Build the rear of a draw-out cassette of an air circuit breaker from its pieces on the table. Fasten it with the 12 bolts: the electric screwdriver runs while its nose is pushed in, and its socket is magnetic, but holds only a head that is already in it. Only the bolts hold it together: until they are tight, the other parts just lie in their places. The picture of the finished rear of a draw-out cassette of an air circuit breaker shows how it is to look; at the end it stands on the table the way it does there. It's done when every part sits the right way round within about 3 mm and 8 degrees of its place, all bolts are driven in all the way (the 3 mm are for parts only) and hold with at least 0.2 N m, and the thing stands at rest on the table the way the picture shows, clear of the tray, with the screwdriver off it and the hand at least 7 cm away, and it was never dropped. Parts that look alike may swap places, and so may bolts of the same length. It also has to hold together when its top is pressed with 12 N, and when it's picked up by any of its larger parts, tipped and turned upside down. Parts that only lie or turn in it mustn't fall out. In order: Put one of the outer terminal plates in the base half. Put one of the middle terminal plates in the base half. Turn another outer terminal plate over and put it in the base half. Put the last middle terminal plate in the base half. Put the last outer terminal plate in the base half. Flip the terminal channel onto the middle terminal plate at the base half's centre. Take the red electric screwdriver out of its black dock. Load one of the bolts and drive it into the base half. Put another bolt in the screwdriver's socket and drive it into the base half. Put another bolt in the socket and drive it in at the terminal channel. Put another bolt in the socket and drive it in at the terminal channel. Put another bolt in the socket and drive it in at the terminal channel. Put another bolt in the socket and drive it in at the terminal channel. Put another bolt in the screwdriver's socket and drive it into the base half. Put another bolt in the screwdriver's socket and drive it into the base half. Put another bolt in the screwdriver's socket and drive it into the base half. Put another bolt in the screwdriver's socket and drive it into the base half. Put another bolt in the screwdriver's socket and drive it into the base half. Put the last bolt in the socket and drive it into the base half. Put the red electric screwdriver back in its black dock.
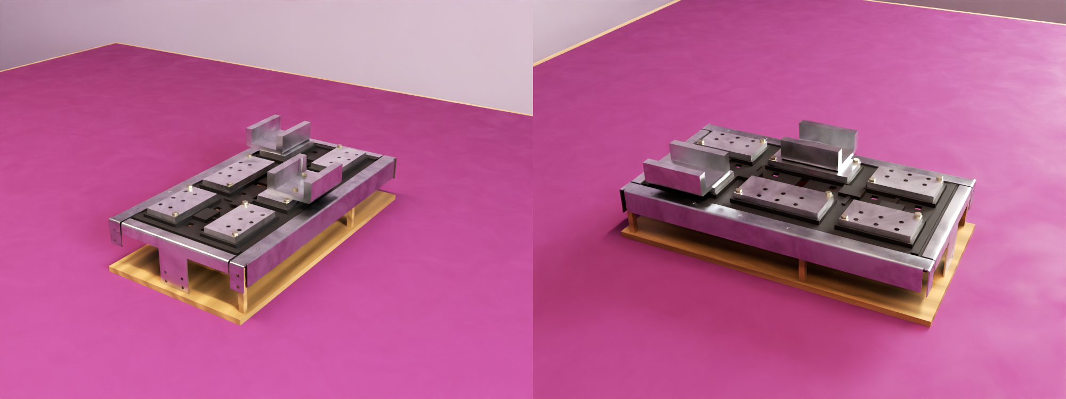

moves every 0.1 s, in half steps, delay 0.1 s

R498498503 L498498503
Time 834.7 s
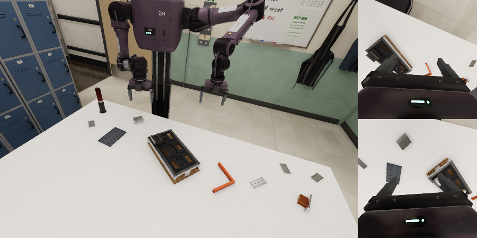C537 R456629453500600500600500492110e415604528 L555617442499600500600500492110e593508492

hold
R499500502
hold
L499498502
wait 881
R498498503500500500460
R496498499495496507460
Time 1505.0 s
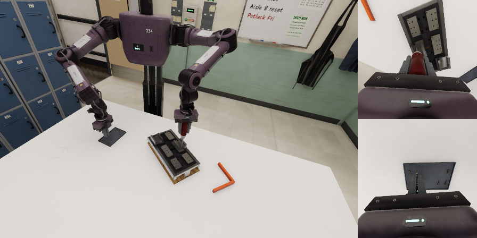C537 R405682429500600500536500593002e354584476 L519644408500600499401500484033e560540461

R501498503
hold
hold
hold
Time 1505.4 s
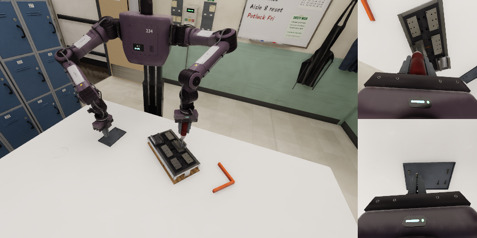C537 R405682430500600500536500593002e354584476 L519644408500600499401500484033e560540461

L501506506
hold
L501508506
hold
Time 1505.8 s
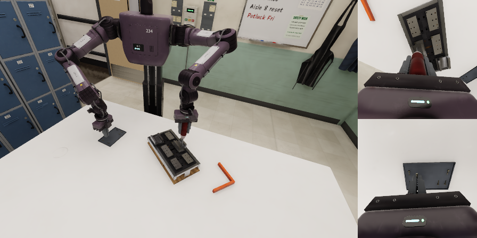C537 R405682430500600500536500593002e354584476 L519644408500600499401500484033e560540461

hold
hold
hold
hold
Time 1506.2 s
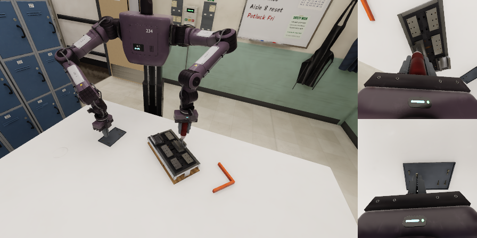C537 R405682430500600500536500593002e354584476 L519644408500600499401500484033e560540460

hold
hold
hold
hold
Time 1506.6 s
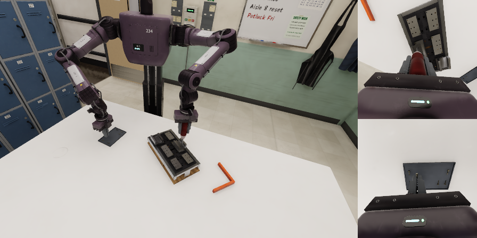C537 R405682430500600500536500593002e354584476 L519644408500600499401500484033e560540460

hold
L501506506
hold
L501508506
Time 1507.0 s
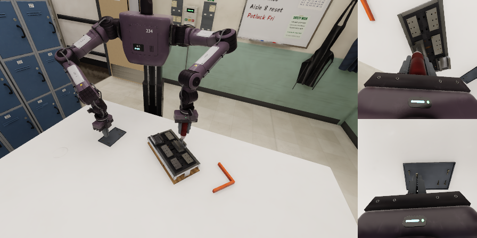C537 R405682430500600500536500593002e354584476 L519645408500600499401500484033e560540460

hold
hold
hold
hold
